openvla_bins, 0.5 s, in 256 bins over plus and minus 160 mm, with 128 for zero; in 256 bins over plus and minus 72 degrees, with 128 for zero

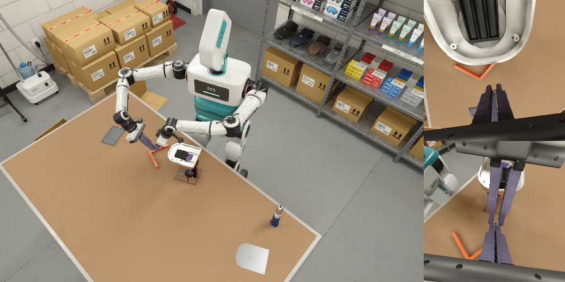R -338 38 1777, 55 63 55, -29 76 -59, 2. L -309 38 1763, -41 46 79, -29 76 -59, 11. Base. Camera 1615, 0 -61 -79

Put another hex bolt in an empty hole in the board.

128 128 128 128 128 128 33 128 128 128 128 128 128 0 128 128 128
